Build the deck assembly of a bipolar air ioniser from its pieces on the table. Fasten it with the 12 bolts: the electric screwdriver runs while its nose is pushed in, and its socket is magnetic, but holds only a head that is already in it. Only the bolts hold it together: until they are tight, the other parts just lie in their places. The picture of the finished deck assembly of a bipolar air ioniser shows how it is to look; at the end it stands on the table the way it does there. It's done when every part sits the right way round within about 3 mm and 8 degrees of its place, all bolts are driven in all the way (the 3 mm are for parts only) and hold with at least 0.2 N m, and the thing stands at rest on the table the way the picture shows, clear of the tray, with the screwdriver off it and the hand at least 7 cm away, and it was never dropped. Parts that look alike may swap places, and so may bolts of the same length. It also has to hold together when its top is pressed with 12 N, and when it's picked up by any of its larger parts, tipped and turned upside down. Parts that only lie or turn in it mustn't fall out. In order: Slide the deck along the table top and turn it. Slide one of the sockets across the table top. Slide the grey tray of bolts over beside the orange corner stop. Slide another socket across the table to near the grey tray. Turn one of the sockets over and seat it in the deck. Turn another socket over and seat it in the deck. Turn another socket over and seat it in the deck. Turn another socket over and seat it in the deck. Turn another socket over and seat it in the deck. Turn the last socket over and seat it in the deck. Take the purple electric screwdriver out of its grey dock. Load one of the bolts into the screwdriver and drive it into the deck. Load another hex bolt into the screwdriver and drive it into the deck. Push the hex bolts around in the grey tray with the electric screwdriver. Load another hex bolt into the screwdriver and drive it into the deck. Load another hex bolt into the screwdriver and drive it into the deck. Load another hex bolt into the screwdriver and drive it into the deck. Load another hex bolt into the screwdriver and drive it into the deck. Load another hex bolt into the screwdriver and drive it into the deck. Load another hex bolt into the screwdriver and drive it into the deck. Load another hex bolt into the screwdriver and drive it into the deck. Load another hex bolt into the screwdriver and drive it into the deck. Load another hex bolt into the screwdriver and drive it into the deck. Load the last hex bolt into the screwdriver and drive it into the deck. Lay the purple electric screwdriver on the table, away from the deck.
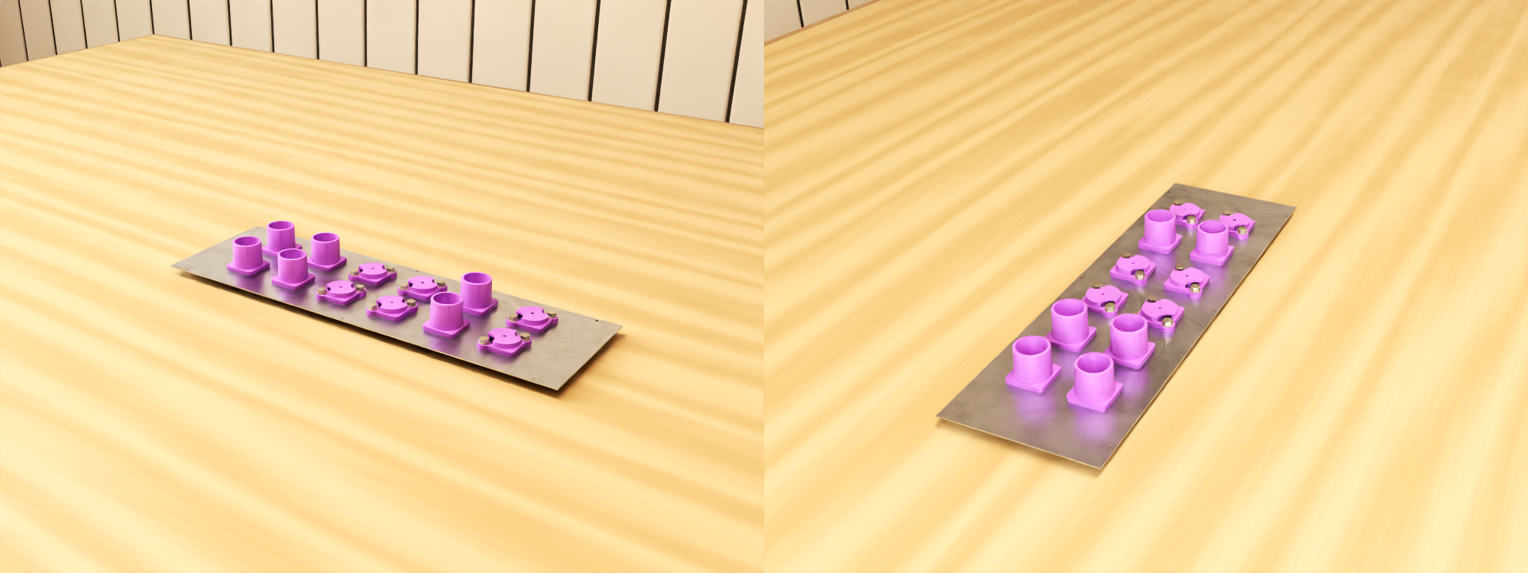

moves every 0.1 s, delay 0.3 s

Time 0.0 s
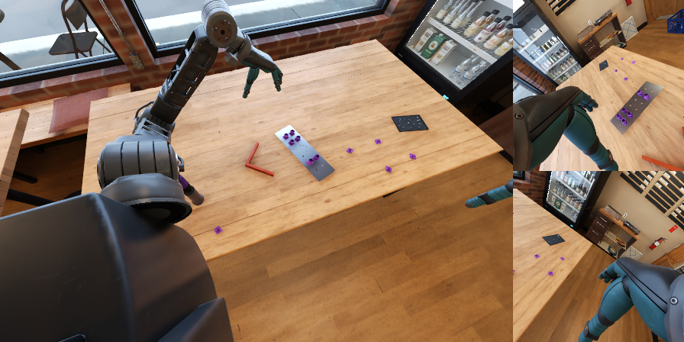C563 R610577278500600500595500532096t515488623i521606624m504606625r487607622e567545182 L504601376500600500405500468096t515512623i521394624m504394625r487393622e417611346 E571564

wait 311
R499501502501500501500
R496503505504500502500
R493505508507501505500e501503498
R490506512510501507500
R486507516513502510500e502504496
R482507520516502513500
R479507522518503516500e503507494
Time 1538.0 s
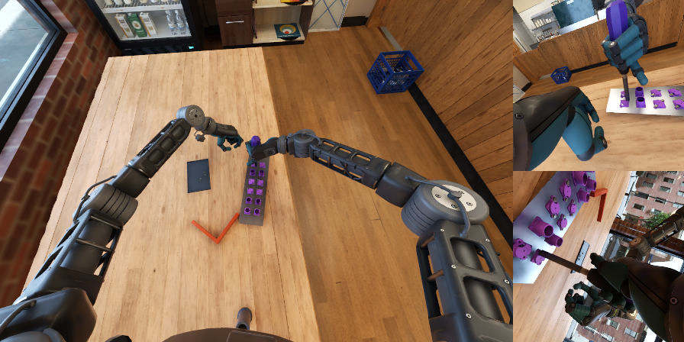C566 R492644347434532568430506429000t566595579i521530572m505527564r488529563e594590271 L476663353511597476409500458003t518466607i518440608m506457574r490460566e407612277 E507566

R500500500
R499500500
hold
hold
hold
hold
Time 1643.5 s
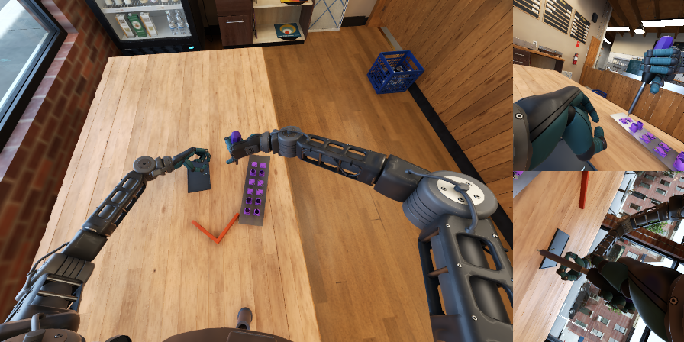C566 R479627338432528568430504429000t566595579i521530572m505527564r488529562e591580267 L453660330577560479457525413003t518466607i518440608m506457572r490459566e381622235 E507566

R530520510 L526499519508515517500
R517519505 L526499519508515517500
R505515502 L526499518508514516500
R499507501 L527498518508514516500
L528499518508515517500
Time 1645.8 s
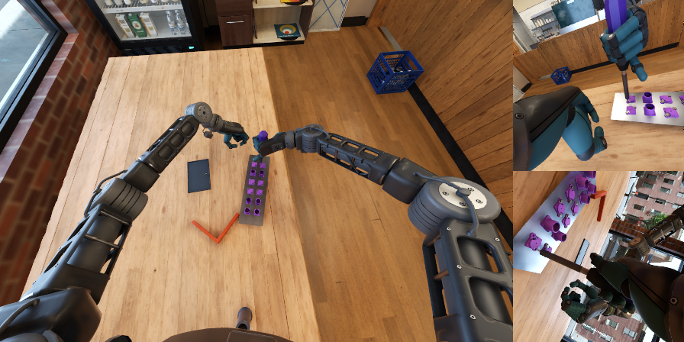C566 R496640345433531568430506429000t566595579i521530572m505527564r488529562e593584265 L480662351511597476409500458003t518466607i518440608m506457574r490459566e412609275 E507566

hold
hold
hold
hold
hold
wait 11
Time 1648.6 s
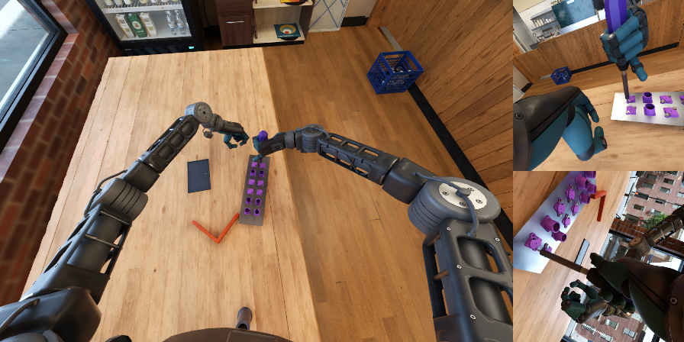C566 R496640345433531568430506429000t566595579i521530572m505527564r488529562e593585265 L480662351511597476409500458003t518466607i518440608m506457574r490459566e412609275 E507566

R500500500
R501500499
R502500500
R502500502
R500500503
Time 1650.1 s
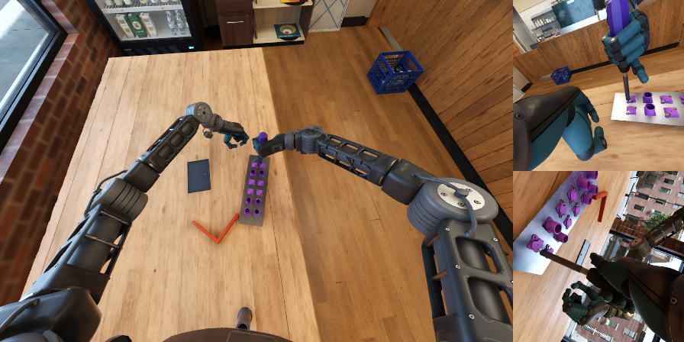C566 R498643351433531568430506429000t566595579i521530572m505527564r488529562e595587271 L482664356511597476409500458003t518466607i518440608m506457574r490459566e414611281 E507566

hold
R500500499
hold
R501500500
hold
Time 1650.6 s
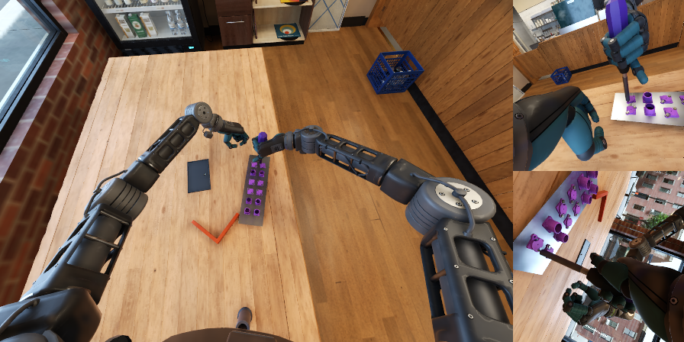C566 R496641345433531568430506429000t566595579i521530572m505527564r488529562e592585265 L480662350511597476409500458003t518466607i518440608m506457574r490459566e412609275 E507566

hold
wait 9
R500500501
R501500501
R501500501
R501501501
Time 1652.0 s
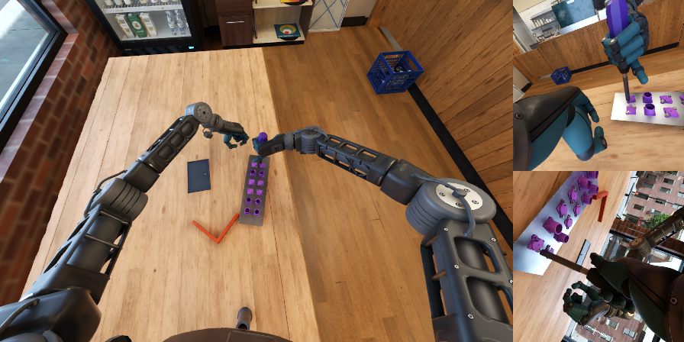C566 R496641345433531568430506429000t566595579i521530572m505527564r488529562e592586265 L480662351511597476409500458003t518466607i518440608m506457574r490459566e412609275 E507566

hold
hold
hold
R500500499
R501500500
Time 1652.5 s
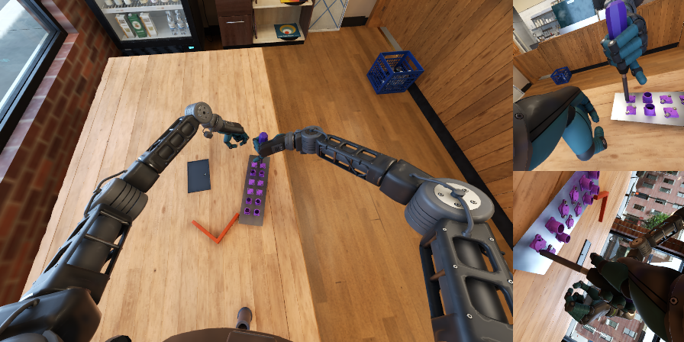C566 R497642345433531568430506429000t566595579i521530572m505527564r488529562e592586265 L480662350511597476409500458003t518466607i518440608m506457574r490459566e412609275 E507566

R501500501
R500499502
R499499502
R499499501
R499500499
hold
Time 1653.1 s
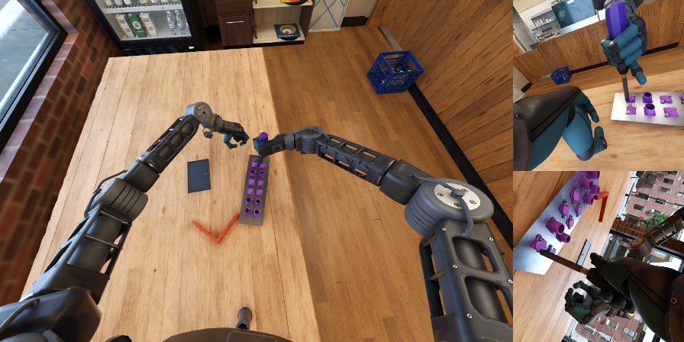C566 R497642345433531568430505429000t566595579i521530572m505527564r488529562e592586265 L480662350511597476409500458003t518466607i518440608m506457574r490459566e412609275 E507566

R500500499
R501500500
hold
hold
hold
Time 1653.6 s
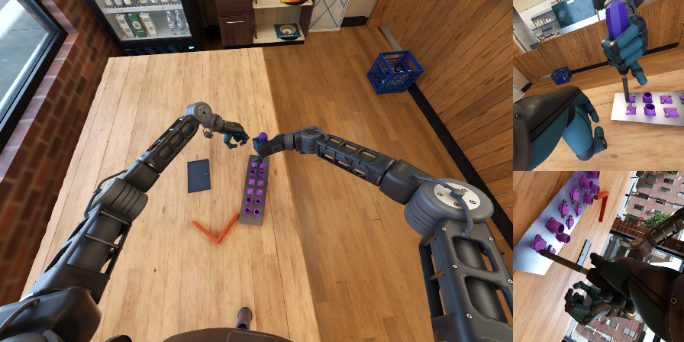C566 R496642345433531568430506429000t566595579i521530572m505527564r488529562e592586265 L480662351511597476409500458003t518466607i518440608m506457574r490459566e412609275 E507566

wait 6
R500501501
R500502501
R500504501
R500505500500500500500
R499505500
R499506500
hold
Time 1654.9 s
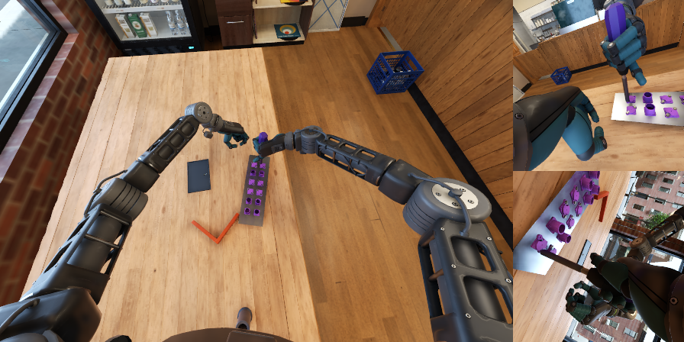C566 R498645351433532568430505429000t566595579i521530572m505527564r488529562e593588271 L482664357511597476409500458003t518466607i518440608m506457574r490459566e414611281 E507566

R500505499
hold
hold
hold
R500505499
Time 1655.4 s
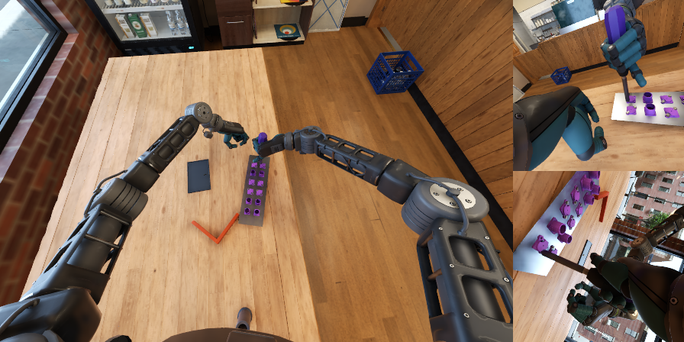C566 R498645352434533567430505429000t566595579i521530572m505527564r488529562e593588272 L482664357511597476409500458003t518466607i518440608m506457574r490459566e414611281 E507566

hold
hold
hold
hold
hold
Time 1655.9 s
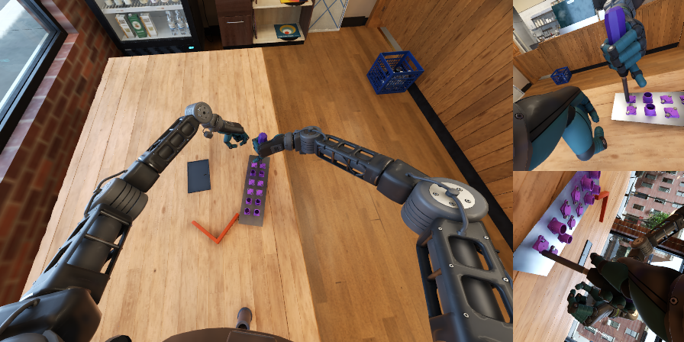C566 R498646352434533567430505429000t566595579i521530572m505527564r488529562e593588272 L482664357511597476409500458003t518466607i518440608m506457574r490459566e414611281 E507566

hold
hold
hold
hold
hold
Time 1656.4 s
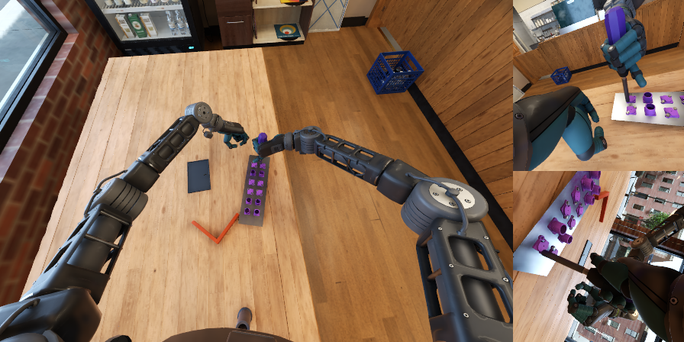C566 R498646352434533567430505429000t566595579i521530572m505527564r488529562e593588272 L482664357511597476409500458003t518466607i518440608m506457574r490459566e414611281 E507566

R500505500
hold
hold
hold
hold
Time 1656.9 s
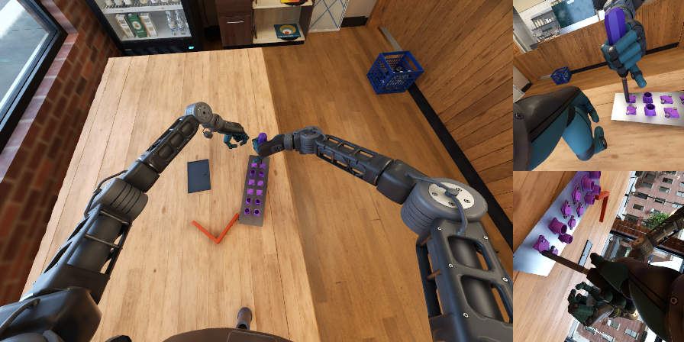C566 R498646352434533567430505429000t566595579i521530572m505527564r488529562e593589272 L482664357511597476409500458003t518466607i518440608m506457574r490459566e414611281 E507566

hold
R500505499
hold
hold
hold
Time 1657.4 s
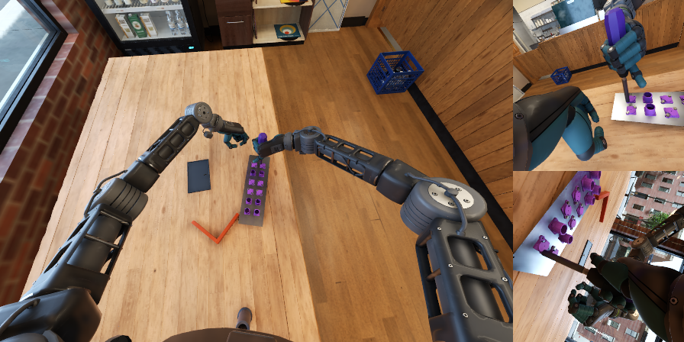C566 R498646352434533567430505429000t566595579i521530572m505527564r488529562e592589272 L482664357511597476409500458003t518466607i518440608m506457574r490459566e414611281 E507566

hold
hold
hold
hold
hold
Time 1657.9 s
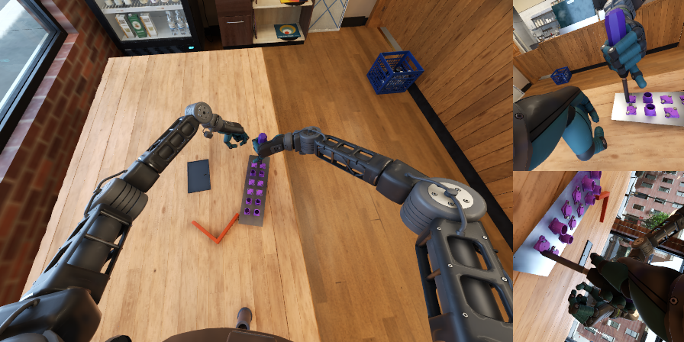C566 R498646352434533567430505429000t566595579i521530572m505527564r488529562e592589272 L482664357511597476409500458003t518466607i518440608m506457574r490459566e414611281 E507566

hold
hold
hold
R501503500
R501501499
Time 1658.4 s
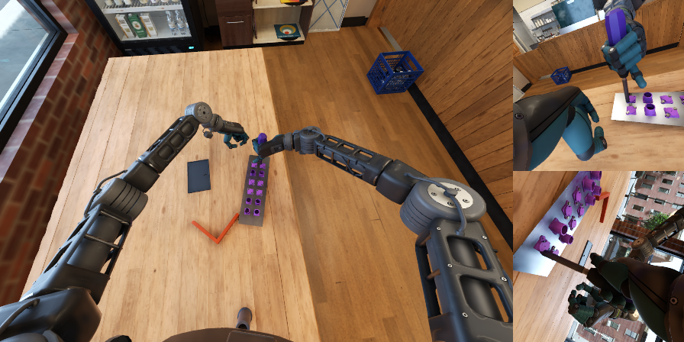C566 R498646351433533567430505428000t566595579i521530573m505527564r488529562e592589272 L482664357511597476409500458003t518466607i518440608m506457574r490459566e414611281 E507566

R501500499
R501500499
R500500499
hold
hold
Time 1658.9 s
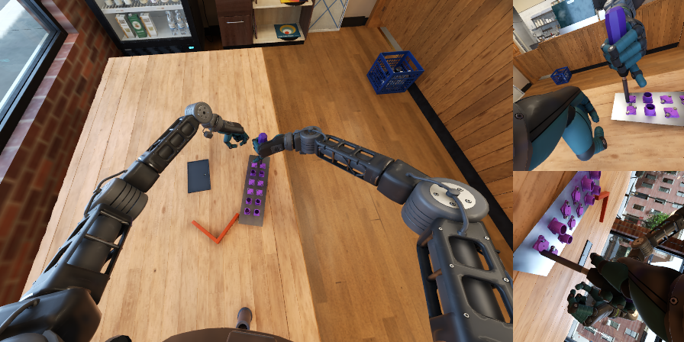C566 R498645351433532567430505429000t566595579i521530573m505527564r488529562e593588272 L482664356511597476409500458003t518466607i518440608m506457574r490459566e414611281 E507566

hold
hold
hold
hold
hold
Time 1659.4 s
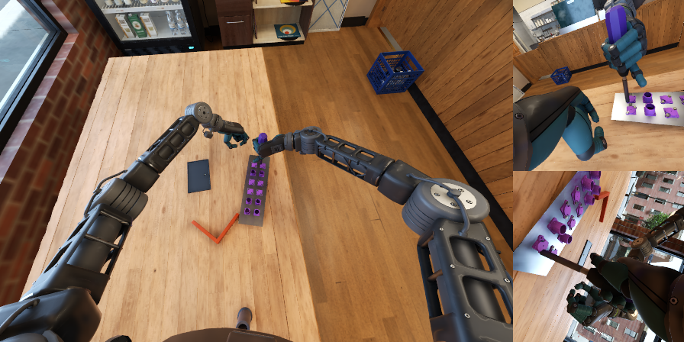C566 R498645351433532568430505429000t566595579i521530573m505527564r488529562e593589271 L482664357511597476409500458003t518466607i518440608m506457574r490459566e414611281 E507566

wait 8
L499500499501502500500
R500500500 L493501494502510499500
L486502489502518498500
R501499499 L483502486502522498500
R501499498501500500500 L483501486502523499500
R500498494505500500500 L484502486502523499500
